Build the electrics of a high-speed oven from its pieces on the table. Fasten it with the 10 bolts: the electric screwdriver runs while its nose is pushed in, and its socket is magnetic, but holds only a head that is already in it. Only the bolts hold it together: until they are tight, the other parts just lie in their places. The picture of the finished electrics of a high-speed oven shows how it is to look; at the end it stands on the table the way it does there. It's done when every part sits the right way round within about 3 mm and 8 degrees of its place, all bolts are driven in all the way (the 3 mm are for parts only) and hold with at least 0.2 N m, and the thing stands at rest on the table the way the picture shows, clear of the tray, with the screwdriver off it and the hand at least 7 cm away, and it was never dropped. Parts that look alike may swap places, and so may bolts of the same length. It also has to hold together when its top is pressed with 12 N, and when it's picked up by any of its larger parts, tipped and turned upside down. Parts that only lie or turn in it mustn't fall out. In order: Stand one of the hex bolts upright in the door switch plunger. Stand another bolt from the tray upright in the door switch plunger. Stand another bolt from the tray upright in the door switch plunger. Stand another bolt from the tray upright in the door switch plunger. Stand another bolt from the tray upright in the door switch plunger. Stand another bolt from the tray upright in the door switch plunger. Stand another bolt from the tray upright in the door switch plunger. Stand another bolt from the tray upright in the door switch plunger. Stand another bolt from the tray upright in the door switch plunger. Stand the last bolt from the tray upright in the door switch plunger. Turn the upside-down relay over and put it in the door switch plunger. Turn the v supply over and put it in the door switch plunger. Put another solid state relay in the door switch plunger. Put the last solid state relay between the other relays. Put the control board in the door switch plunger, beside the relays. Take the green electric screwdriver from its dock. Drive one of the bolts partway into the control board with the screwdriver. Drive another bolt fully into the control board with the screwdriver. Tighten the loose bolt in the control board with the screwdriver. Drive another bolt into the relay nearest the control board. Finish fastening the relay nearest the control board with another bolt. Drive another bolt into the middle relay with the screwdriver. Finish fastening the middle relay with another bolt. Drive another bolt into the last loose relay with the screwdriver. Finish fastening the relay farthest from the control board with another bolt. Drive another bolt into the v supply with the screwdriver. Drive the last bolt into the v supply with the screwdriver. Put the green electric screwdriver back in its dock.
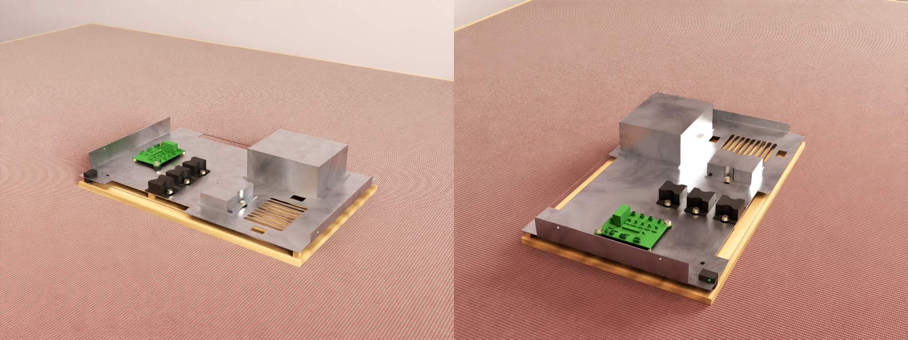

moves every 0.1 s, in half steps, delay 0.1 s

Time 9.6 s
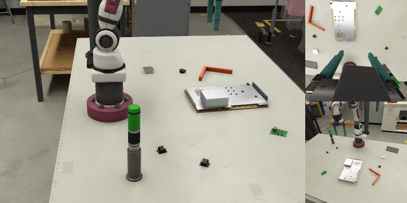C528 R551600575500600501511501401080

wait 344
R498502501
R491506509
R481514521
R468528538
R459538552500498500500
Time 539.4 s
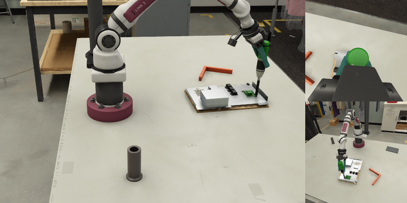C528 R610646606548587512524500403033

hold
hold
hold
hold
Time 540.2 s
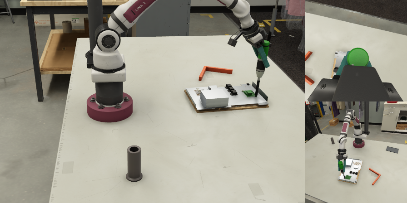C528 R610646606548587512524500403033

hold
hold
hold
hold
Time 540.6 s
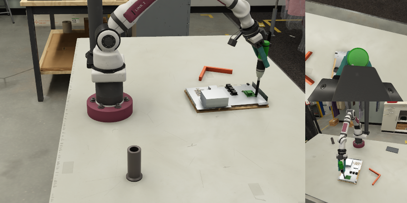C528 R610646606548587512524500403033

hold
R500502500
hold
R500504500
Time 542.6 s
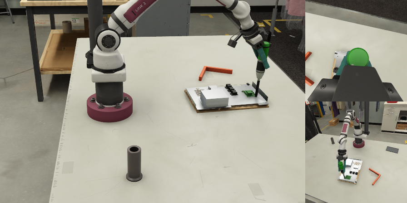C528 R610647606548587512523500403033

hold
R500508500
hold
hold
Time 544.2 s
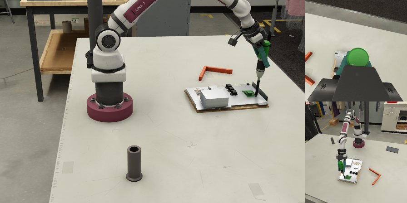C528 R610644606548587512523500403033

R500482500
R500490500
hold
hold
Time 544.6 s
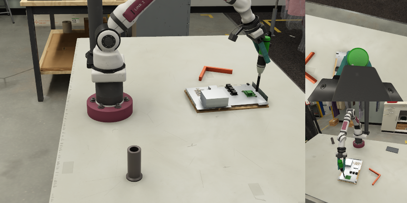C528 R610642606548587512523500403033

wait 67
R498498501
R491496500500498500500
R479494502500496500500
R461490502500492500500
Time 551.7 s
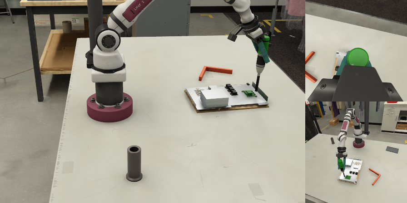C528 R608641606548587513525500403033

R444484504501488502500
R427474505501482502500
R415470509499478503500
R410478507499476503500
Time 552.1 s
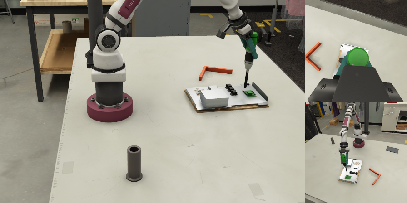C528 R590636607546587519538500408033

R407488506501474502500
R405494503501474502500
R406496500499476503500
R407500502499476503500
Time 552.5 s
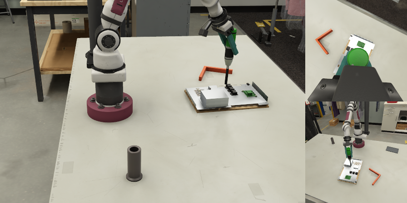C528 R573635608543586527553500415033

R412508504499476503500
R432520503499482503500
R455530500501486502500
R478532500
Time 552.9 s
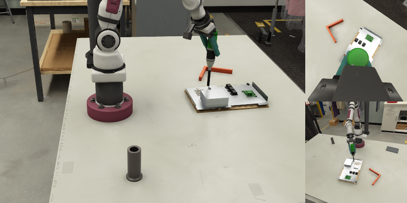C528 R558638608539586532564500423033

R491528500
R497520499
R499510498
hold
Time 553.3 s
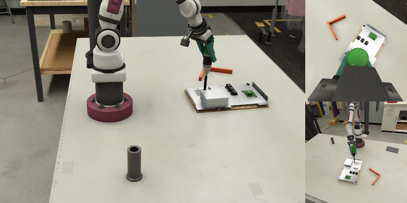C528 R557643608538586533565500424033

R499500498
hold
hold
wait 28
R500502500
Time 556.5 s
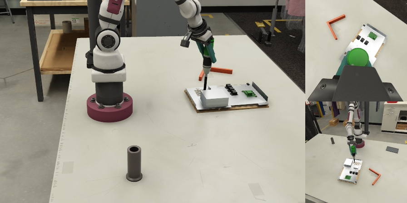C528 R557643608538587533565500424033

R498508501
R497512499
R499512498500502500500
R502510499
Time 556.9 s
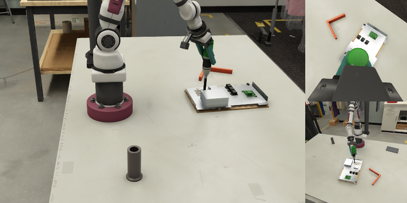C528 R557646608538586533564501423033

R504506500
R502502499
R495500498
R496502500
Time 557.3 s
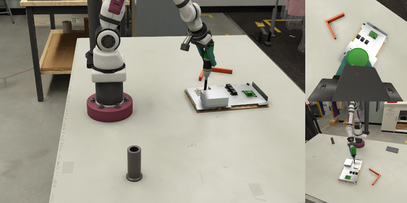C528 R557647608539586532564500423033

R502502504
R502502504
R496500502
R496500500500490500500
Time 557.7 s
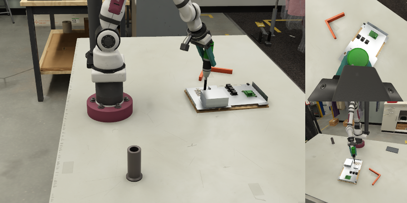C528 R557647608539586532564500423033

R500502500501476502500
R500502500501468502500
R497502504500466500500
R496502504499466498500
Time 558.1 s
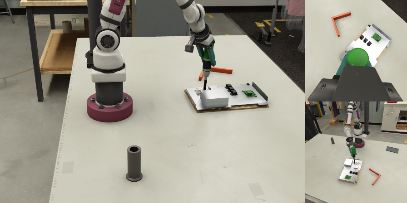C528 R557647609530587540578501438033

R495502503499466498500
R496502502500476500500
hold
hold
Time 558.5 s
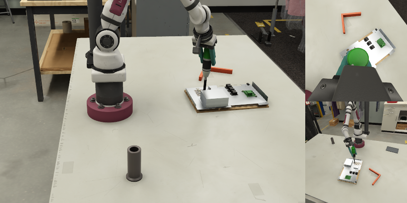C528 R556647609523586544588501452033

R500502500500498500500
hold
hold
hold
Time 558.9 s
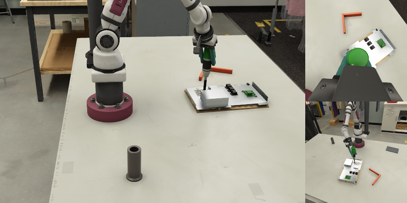C528 R556647609523586545588501453033

hold
hold
hold
hold
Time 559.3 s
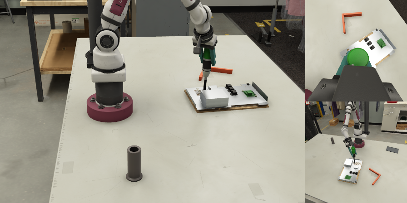C528 R556647609523586545588501453033

hold
hold
hold
hold
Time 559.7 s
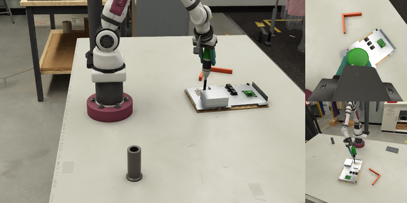C528 R556647609523586545588501453033

hold
hold
hold
hold
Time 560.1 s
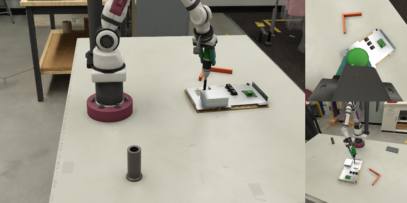C528 R556647609523586545588501453033

hold
hold
R501502502499496498500
R499502503499482498500
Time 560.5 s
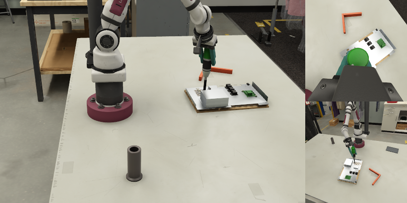C528 R556647609523586545589501454033

R497502504500468500500
R495502503500462500500
R494502501499460498500
R494502501500460500500
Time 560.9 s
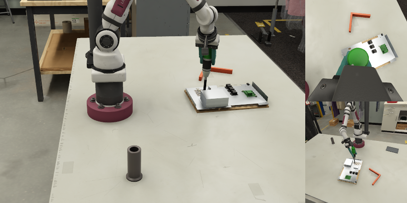C528 R555647610510586549598500479033

R496502502500462500500
R496500502500462500500
R494500501499460498500
R496500500500460500500
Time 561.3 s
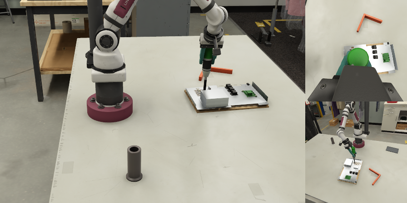C528 R554647610496587550600500508033

R499500498500468500500
R502500499500498500500
R504500500499526498500
R503500501499538498500
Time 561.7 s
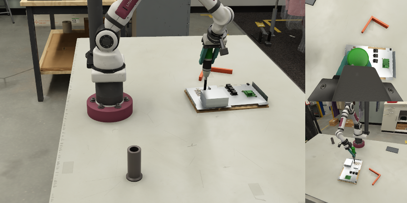C528 R554647610494587550599500512033

R502500499500538500500
R504500500501538502500
R507500501500540500500
R504500500500540500500
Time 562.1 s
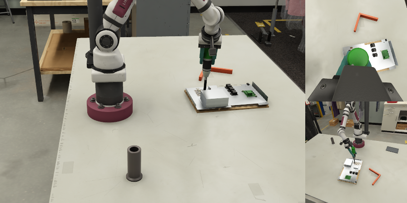C528 R555647610509587549598500482033

R504500498500538500500
R505500497501538502500
R505500497501538502500
R505504497500540500500
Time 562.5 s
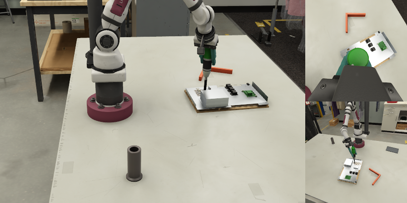C528 R556647609524586544587500451033

R504502498498536501500
R501500497498520501500
hold
hold
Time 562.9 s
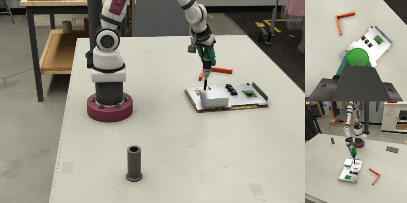C528 R557647609530587540580500440033

hold
hold
R500502500
hold
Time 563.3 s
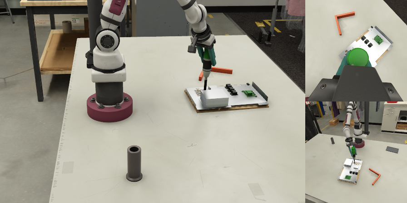C528 R557647609530587540580500440033

R500502500500500500500
hold
hold
hold
